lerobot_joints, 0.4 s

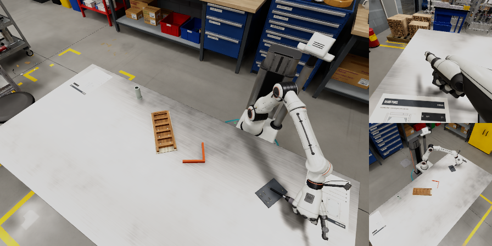R joints -40 17 91 -32 40 66, 620 460 777, 3 47 -88, 97 -21 -7, 0, tips 92 136 113, 31 53 86, 7 51 78, -17 52 68, -40 56 88. Torso joints 179. Base. Camera 1151 50 1847, -54 -32 -78, -51 86 0
{"j1.pos": -40.1, "j2.pos": 16.8, "j3.pos": 90.9, "j4.pos": -32.0, "j5.pos": 39.8, "j6.pos": 66.3, "grip.pos": 0, "thumb_x.pos": 91.5, "thumb_y.pos": 135.7, "thumb_z.pos": 113.2, "index_x.pos": 31.2, "index_y.pos": 52.8, "index_z.pos": 86.5, "middle_x.pos": 7.5, "middle_y.pos": 50.5, "middle_z.pos": 77.9, "ring_x.pos": -16.9, "ring_y.pos": 52.0, "ring_z.pos": 67.8, "little_x.pos": -39.7, "little_y.pos": 55.7, "little_z.pos": 87.8, "t1.pos": 178.8, "forward.pos": 0.0, "left.pos": 0.0, "turn_left.pos": 0.0}

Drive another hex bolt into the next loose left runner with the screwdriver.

{"j1.pos": -38.8, "j2.pos": 13.2, "j3.pos": 90.6, "j4.pos": -31.3, "j5.pos": 42.8, "j6.pos": 63.4, "grip.pos": 0, "thumb_x.pos": 91.0, "thumb_y.pos": 136.3, "thumb_z.pos": 112.9, "index_x.pos": 31.3, "index_y.pos": 56.7, "index_z.pos": 83.3, "middle_x.pos": 7.8, "middle_y.pos": 54.2, "middle_z.pos": 78.1, "ring_x.pos": -17.2, "ring_y.pos": 52.9, "ring_z.pos": 66.7, "little_x.pos": -40.1, "little_y.pos": 57.2, "little_z.pos": 86.3, "t1.pos": 178.9, "forward.pos": 0.1, "left.pos": 0.0, "turn_left.pos": 0.0}
